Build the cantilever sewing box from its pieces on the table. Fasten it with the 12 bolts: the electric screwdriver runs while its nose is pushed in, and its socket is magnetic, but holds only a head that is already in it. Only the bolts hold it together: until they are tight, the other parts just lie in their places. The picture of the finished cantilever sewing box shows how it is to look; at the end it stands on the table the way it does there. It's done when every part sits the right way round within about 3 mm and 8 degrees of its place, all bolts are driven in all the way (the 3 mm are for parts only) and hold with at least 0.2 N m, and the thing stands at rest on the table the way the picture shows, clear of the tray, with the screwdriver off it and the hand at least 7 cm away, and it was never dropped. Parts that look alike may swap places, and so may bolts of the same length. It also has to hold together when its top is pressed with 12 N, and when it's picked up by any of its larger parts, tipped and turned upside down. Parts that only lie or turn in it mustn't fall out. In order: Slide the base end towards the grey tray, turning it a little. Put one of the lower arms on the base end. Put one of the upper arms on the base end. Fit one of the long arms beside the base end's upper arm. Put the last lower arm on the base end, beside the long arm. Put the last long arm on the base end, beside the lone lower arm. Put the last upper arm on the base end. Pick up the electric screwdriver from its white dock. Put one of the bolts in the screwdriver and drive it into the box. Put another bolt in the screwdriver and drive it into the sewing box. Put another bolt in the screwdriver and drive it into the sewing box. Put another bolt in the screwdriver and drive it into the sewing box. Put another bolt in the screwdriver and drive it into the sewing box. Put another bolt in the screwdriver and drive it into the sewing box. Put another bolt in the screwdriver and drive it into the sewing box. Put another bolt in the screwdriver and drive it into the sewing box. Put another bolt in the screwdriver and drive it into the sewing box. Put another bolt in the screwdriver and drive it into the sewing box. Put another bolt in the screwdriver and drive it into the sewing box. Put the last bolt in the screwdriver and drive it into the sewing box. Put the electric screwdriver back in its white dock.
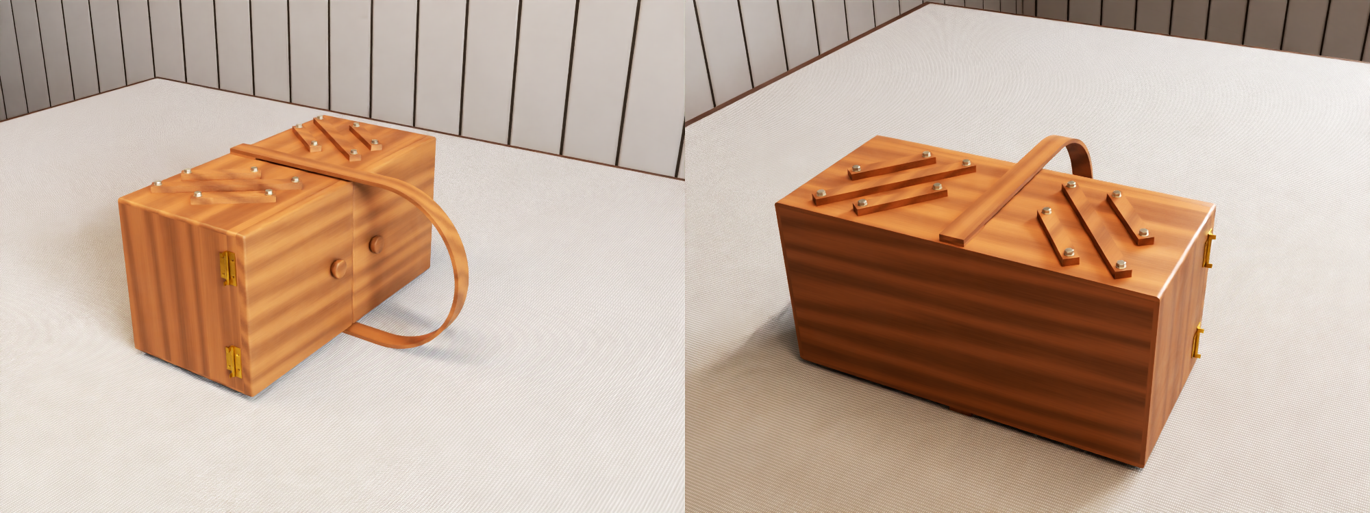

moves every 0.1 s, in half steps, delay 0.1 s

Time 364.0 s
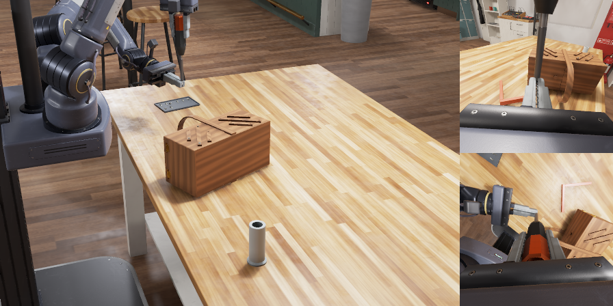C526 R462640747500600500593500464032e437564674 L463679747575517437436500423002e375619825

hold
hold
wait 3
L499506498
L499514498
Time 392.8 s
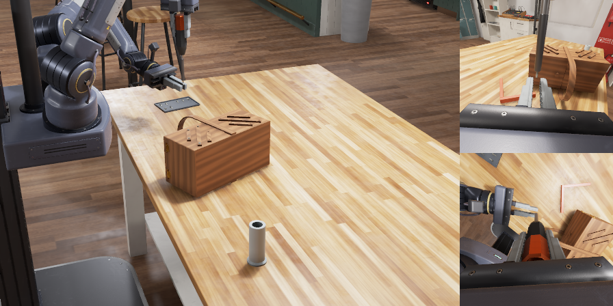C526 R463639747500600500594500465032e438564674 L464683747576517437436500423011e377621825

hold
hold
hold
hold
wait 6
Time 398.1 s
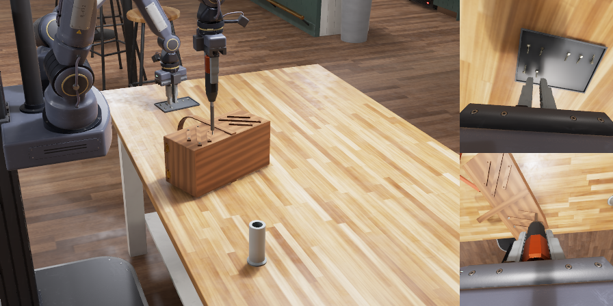C526 R490644658500600500534500406032e423556629 L447720810501600500580499560011e414592795

hold
hold
hold
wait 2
R495498498 L497500499500502500500
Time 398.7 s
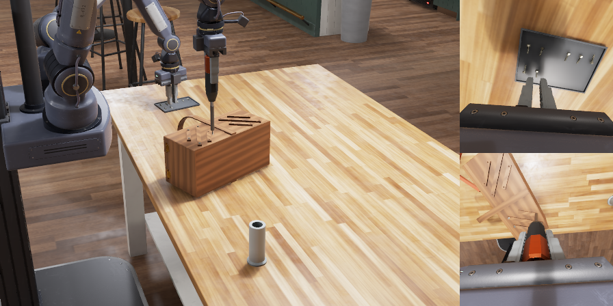C526 R490644658500600500534500406032e423556629 L447720810501600500580499560011e414592795

R489504497 L497506499500504500500
R489506497 L497512499500506500500
R489506497 L497512499500506500500
R492504497 L497510499
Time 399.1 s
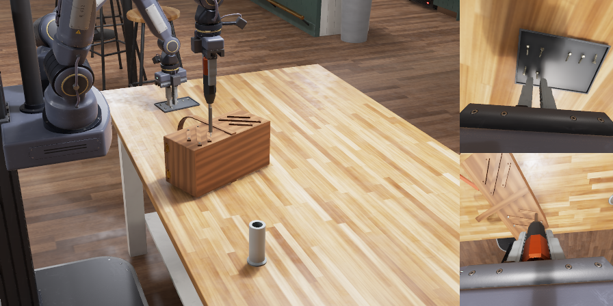C526 R489646657500600500534500406032e423556629 L447722810501600500582499558011e415593796

R495502498 L497506499
R497502499 L498504501
R497502499 L498504501
L498504501
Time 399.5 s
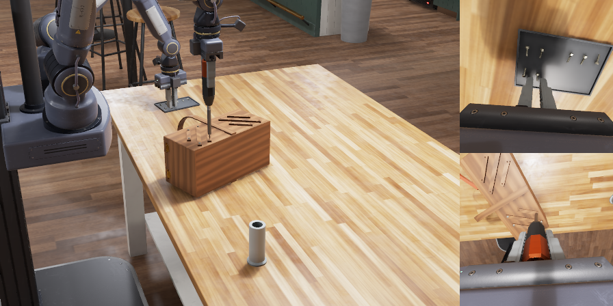C526 R488647657500600500534500406032e422556629 L447724810501600500582499557011e415595796

L500504500
L500504500
L497504499
L497504499
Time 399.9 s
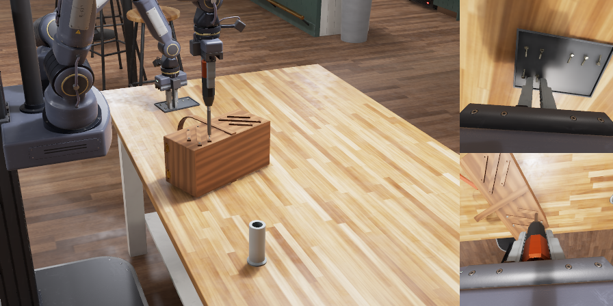C526 R488647657500600500534500406032e422556629 L447725810501600500582499557011e416596796

L499504498
L499504498
hold
hold
hold
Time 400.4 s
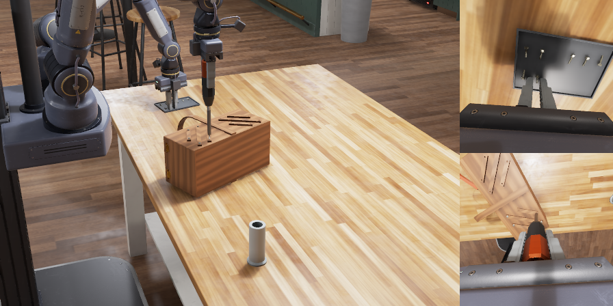C526 R488647657500600500534500406032e422556629 L447726810501600500582499557011e416596796

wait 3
L499502498500500500489
R497498499
hold
hold
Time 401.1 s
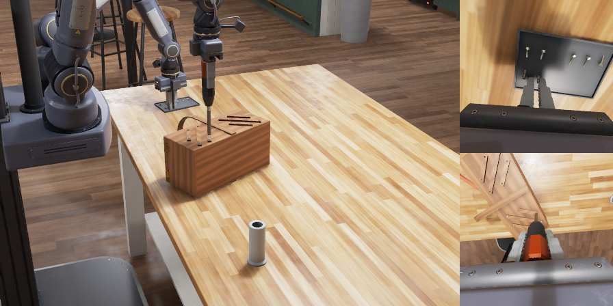C526 R488647657500600500534500406032e423556629 L447726810500600500582500557002e417596796

hold
R497498499
R497500499
R498502501
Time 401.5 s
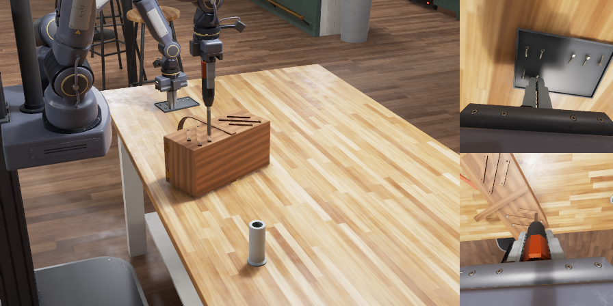C526 R488647657500600500534500406032e423556629 L447726810500600500582500557002e417596796

R498502501
R497500499
R497500499
R497500499
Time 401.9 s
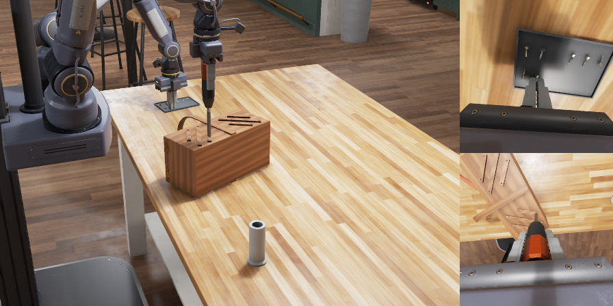C526 R488648657500600500534500406032e423556629 L447726810500600500582500557002e417596796

R497502499
R497502499
hold
R499498498
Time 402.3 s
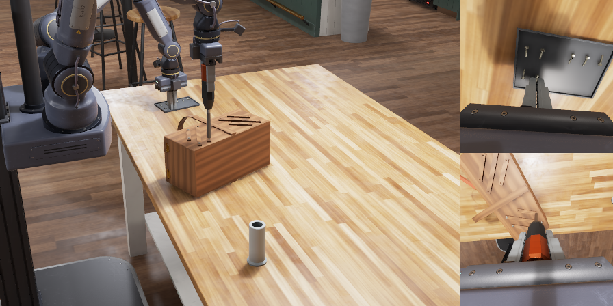C526 R488650657500600500534500406032e423556629 L447726810500600500582500557002e417596796

hold
R498498501
hold
hold
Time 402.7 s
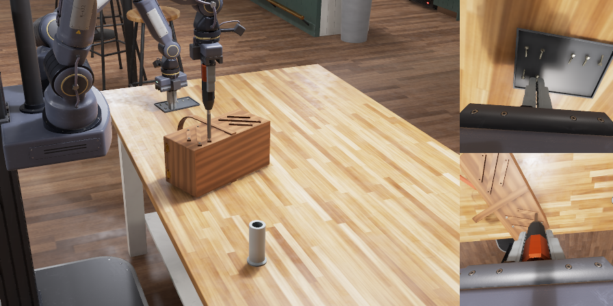C526 R488650657500600500534500406032e423556629 L447726810500600500582500557002e417596796

hold
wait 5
R497498499 L499490498
R497502499 L498476496499496498500
R497504499 L500468487494476492500
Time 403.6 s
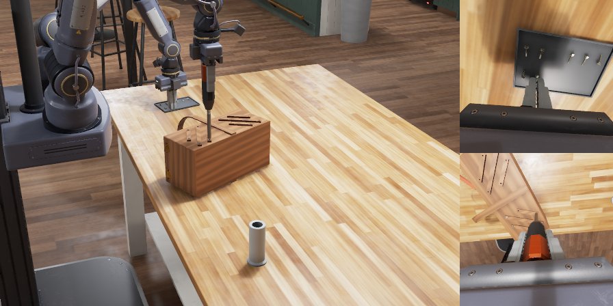C526 R488650657500600500534500406032e423556629 L447725810501600500582499557002e416596796

R498508501 L505470479485452485500
R498508501 L507472471478438484500
R498506501 L511472465474434484500
R498506501 L512472462471434488500e463488520
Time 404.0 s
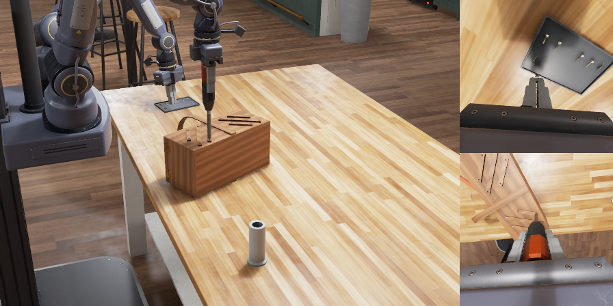C526 R488650657500600499534499406032e424556630 L449718805513599491555501583002e409591799

L512472462468432490500
L513474459466436491500
R498506501 L511472456462436493500
R497508499 L510472454460436496500
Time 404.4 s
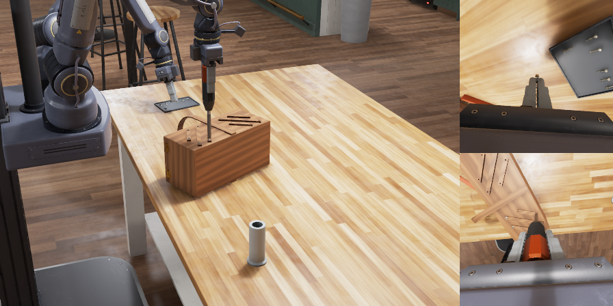C526 R488651657500600499534499406032e424556630 L451713797528593477509521597002e401589803

L510472454459438499500
R497508499 L511472456457442500500
L511470456454444502500
R497508499 L511472456452448503500
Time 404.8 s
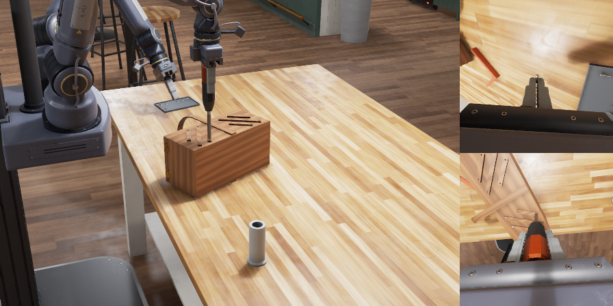C526 R488651657500600499534499406032e424556630 L454707787543583465465551579002e392589809

L512476453451448506500
L512476453447450507500
R499508498 L511474451444452509500
R499510498 L511472451442456510500e479528520
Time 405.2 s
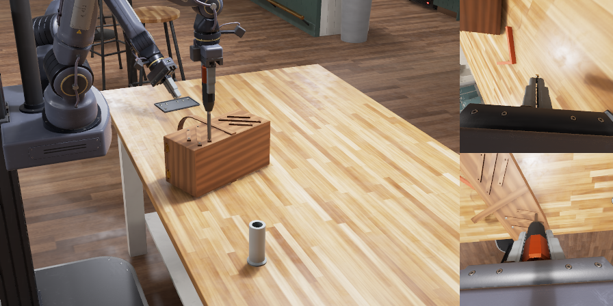C526 R488651657500600499534499406032e424556630 L456702777555570454439571535002e384594814

L511472451441458513500
L511472451439460514500
L508474455438464515500
L506474456436466516500
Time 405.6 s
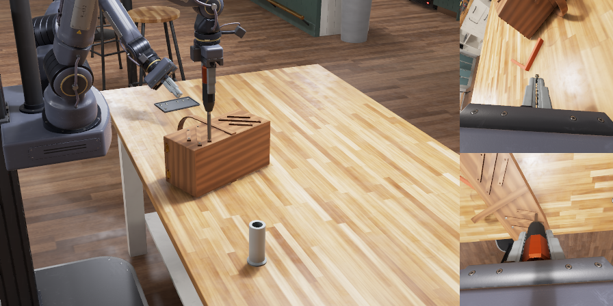C526 R488651657499600500534500406032e425556630 L459696767565553445429567480002e380601819

L508474455435470518500
L508472455433474519500
L506472456433476519500
R497508499 L507472458435480518500
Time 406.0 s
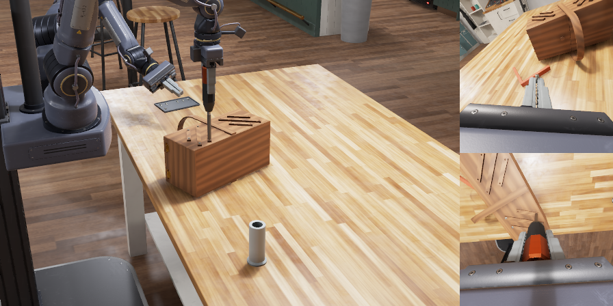C526 R488651657499600500534500406032e425556630 L461691757572533439431536437002e378610822

L509472457440486518500
L508472460459492512500
L506474465482496505500
L503482476
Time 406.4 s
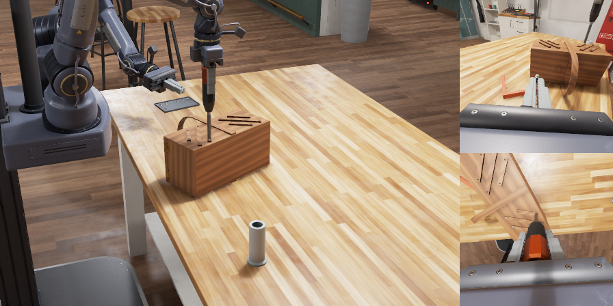C526 R488651657500600499534500406032e425556630 L463685748575518437436501423002e380618824

hold
hold
L497500499500500500500
hold
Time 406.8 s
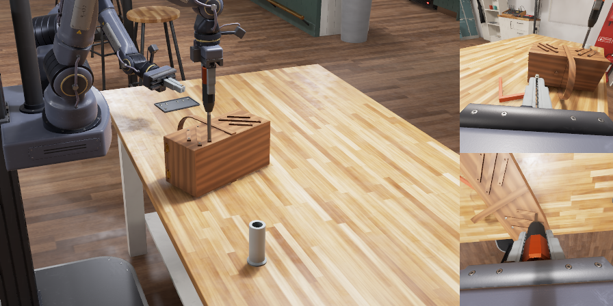C526 R488652657500600499534500406032e425556630 L463684746576518437436500423002e380619824

hold
hold
hold
hold
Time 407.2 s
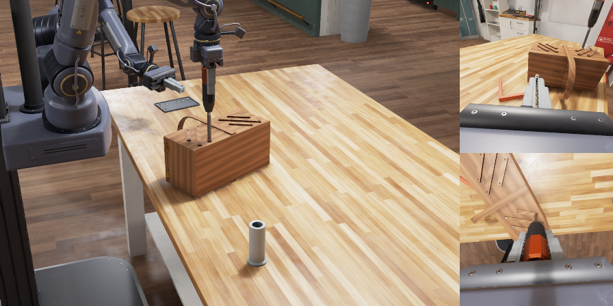C526 R488652657500600500534500406032e425556630 L463684746576517437436500423002e380619824

hold
hold
hold
hold
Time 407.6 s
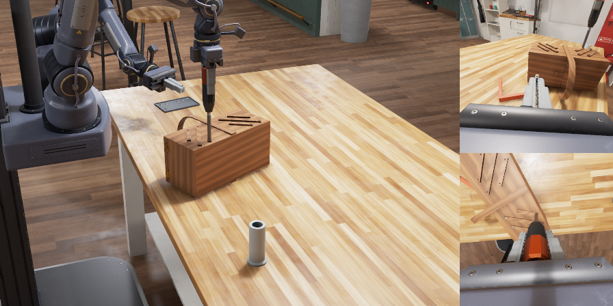C526 R488652657500600500534500406032e425556630 L463684746576518437436500423002e380619824

hold
hold
hold
hold
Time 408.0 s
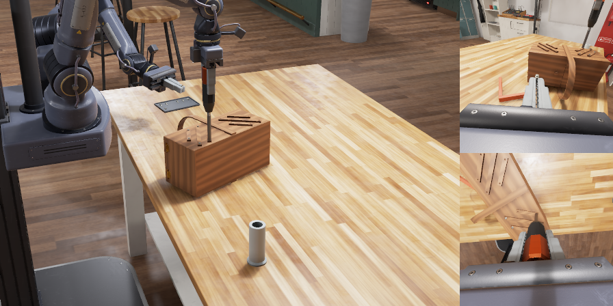C526 R488652657500600500534500406032e425556630 L463684746576518437436500423002e380619824

hold
hold
hold
hold
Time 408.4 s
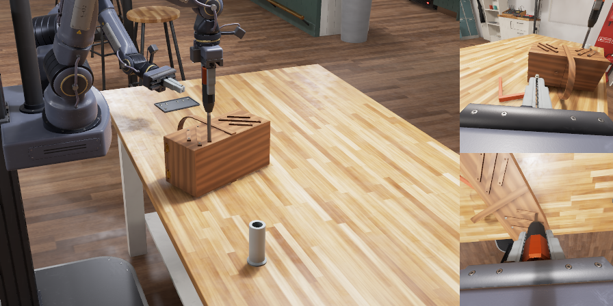C526 R488652657500600500534500406032e425556630 L463684746576518437436500423002e380619824

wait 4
R499502498
R499496498
R499496498502496499500
R497498499502490499500
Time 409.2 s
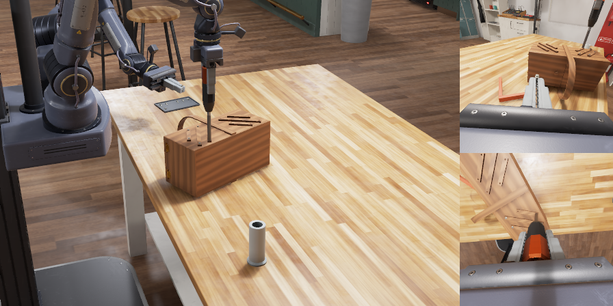C526 R488651657499600500534500406032e425556630 L463684746576518437436500423002e380619824

R498496501
R498492501500496500500
R498482501
R496472502
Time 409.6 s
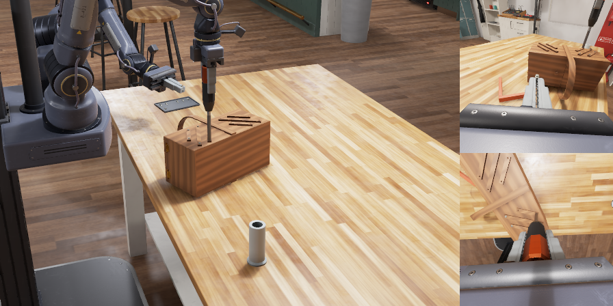C526 R488651657499600500539500408032e424556630 L463684746576518437436500423002e380619824

R491466518501500497500
R487464543
R481466571500502500500
R473474591
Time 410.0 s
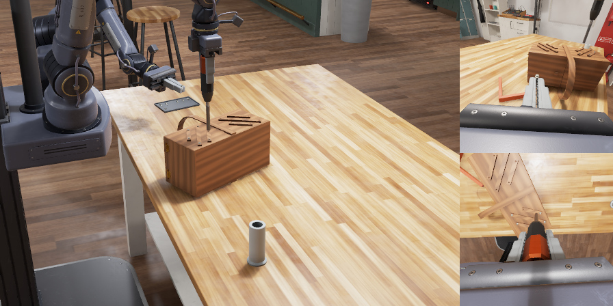C526 R487644662501600500539500408032e422555629 L463684746576518437436500423002e380619824

R469478600500502500500
R467480601
R469482600501502502500
R471484599
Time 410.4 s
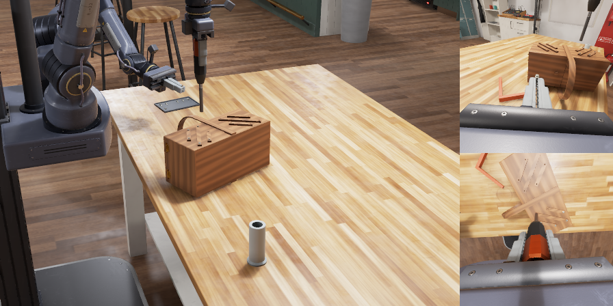C526 R480639684500600500538500407032e424555635 L463684746576518437436500423002e380619824

R470486597502502499500
R468488598
R470490597
R472492596500502500500
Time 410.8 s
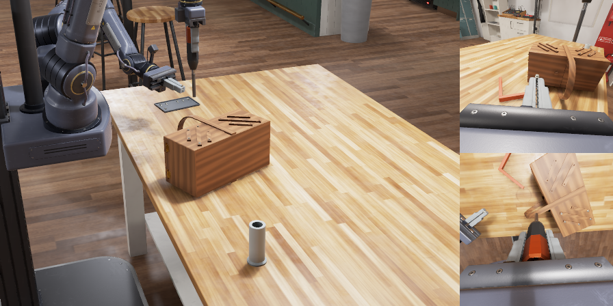C526 R474637706500600500536500407032e429556645 L463684746576518437436500423002e380619824

R471492599
R468494603
R469498595502502499500
R474502584
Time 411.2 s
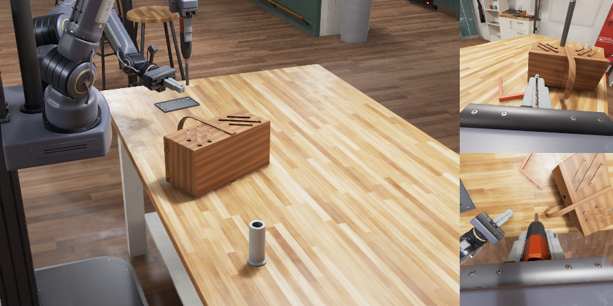C526 R468636729500600500535500406032e433558661 L463684746576518437436500423002e380619824

R481502562
R490504537
R494506519
R494506514
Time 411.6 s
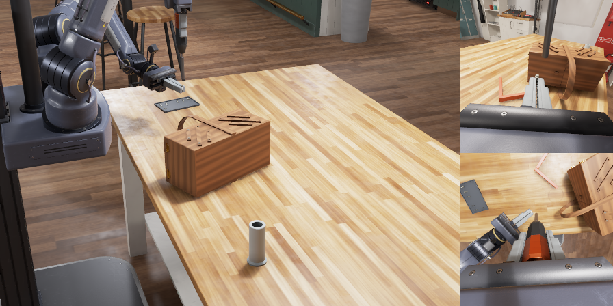C526 R464637743500600500534500406032e434562672 L463684747576517437436500423002e380619824

R495504512
R495502512
R497500506
hold
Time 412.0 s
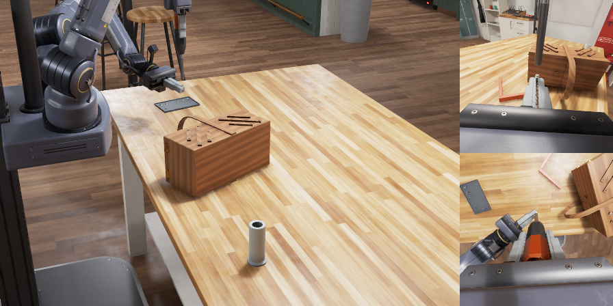C526 R463639747500600500535500406032e434563675 L463684746576517437436500423002e380619824

R498498496
hold
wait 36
L499494498
L500488500
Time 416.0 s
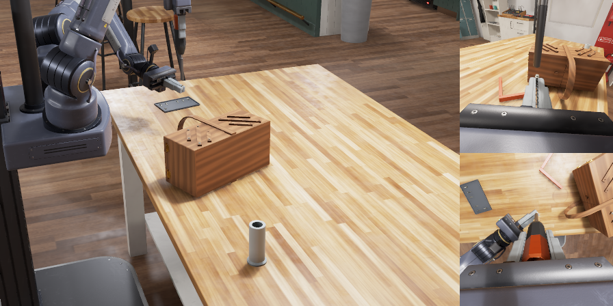C526 R463639747500600500534500406032e434563676 L463684746576517437436500423002e380619824

L499482503
L498482501
L499484498
L499488498
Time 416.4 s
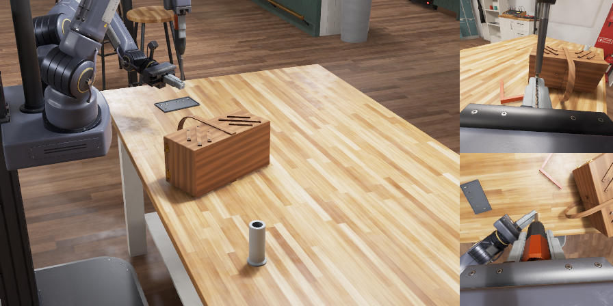C526 R463639747500600500534500406032e434563676 L463681747576518437436500423002e379616824

L499492498
L499494498
L498494496
hold
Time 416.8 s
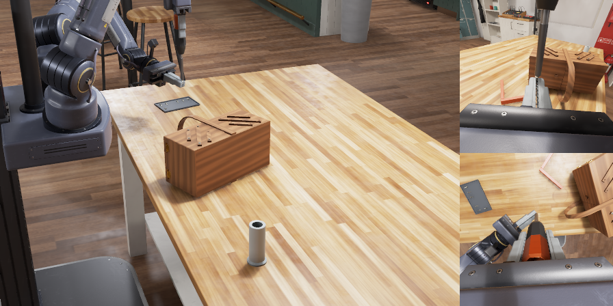C526 R463639747501600500534500406032e434563676 L463679747576518437436500423002e379614823

hold
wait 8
R498500496500496500500
R500500496500482500500
R500498496500468500500
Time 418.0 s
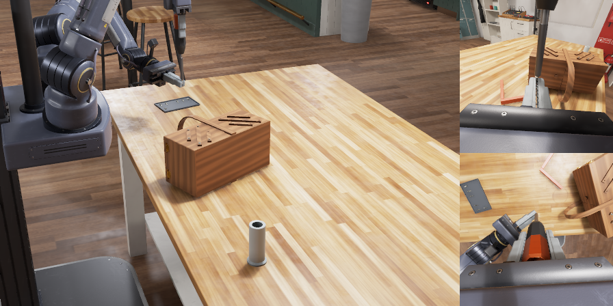C526 R463639747500600500537500407032e434563676 L463679747576518437436500423002e379614823

R500498496500466500500
R499498498500466500500
R497498499500464500500
R499498498500464500500
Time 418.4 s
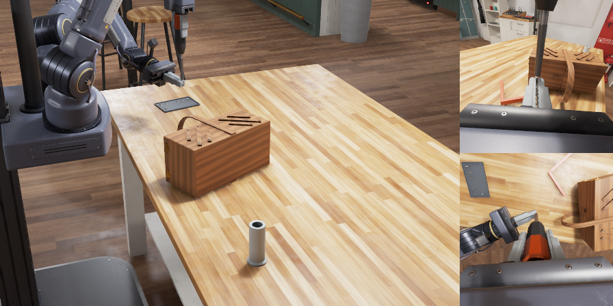C526 R463639747500600501561500420032e436563675 L463679747576518437436500423002e379614823

R498498496500466500500
R498496496500466500500
R498496496500466500500
R498498496500466500500
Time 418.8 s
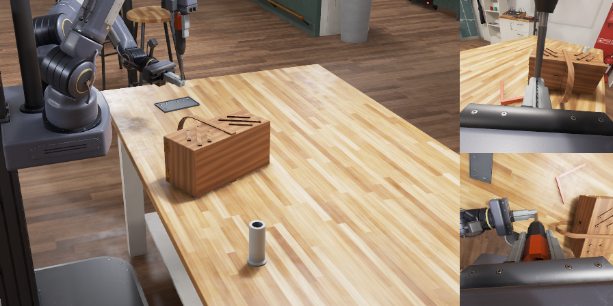C526 R463639747500600501580500439032e437564674 L463679747576517437436500423001e379614823

R496500497500466500500
R496500497500464500500
R499498498500466500500 L499498498
R499498498500474500500
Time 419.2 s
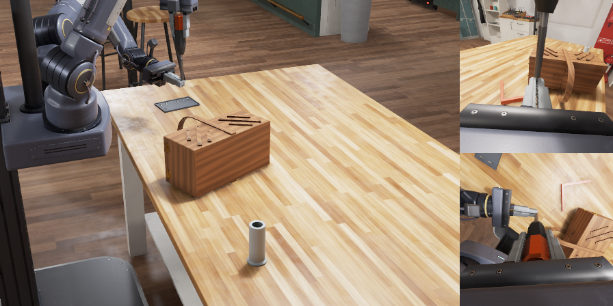C526 R462639747500600501593500463032e439565673 L463679747576518437436500423001e379614823

R498498496500496500500
R498498496500512500500
hold
hold
